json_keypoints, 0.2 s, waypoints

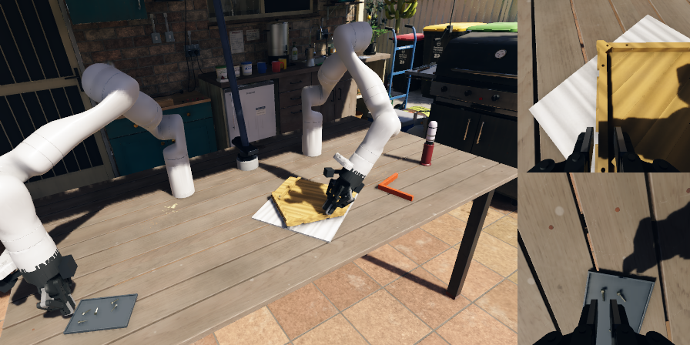R 529 -732 76, 1 5 -100, -97 24 0, 12. L 539 42 58, -15 -56 -82, -97 26 0, 21. Camera 1196 -535 641, -80 39 -46, 47 88 -7
{"right": {"points": [528.0, -737.9, 195.5, 545.1, -735.9, 75.7, 513.6, -728.0, 75.7]}, "left": {"points": [556.3, 108.4, 156.2, 518.8, 46.9, 58.1, 558.6, 36.3, 58.1]}}

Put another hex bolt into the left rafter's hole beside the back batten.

{"right": {"points": [528.9, -738.1, 177.5, 546.1, -736.2, 57.7, 514.6, -728.3, 57.7]}, "left": {"points": [555.1, 115.5, 175.9, 517.6, 54.7, 77.3, 557.5, 44.4, 77.0]}}
